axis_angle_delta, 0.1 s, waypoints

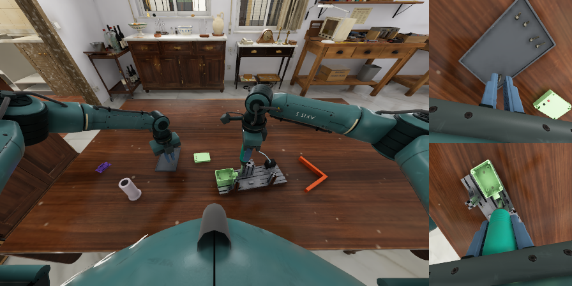R 446 -113 168, 0 0 -100, 100 -8 0, 36. L 523 201 44, 0 1 -100, 57 -82 -1, 12. Base. Head 0 45. Camera 110 0 557, 71 0 -71, 0 -100 0

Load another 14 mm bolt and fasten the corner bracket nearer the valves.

right position: 0.0 0.0 -0.7; rotation: 0.52 0.02 -0.85 0.6; gripper: 0.0
left position: 0.0 0.0 0.0; rotation: -0.58 -0.40 -0.71 0.9
base: 0.0 0.0 0.0
head: 0.2 -0.2
